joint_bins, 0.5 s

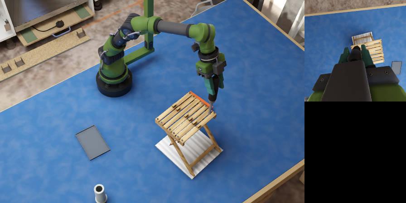R joints -5 26 23 47 -51 106 -18, 505 134 409, 39 3 -92, 10 -99 1, 34. Camera 1139 -574 1605, -48 33 -81, 57 82 0

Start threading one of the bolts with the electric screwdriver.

129 123 133 149 140 107 138 1
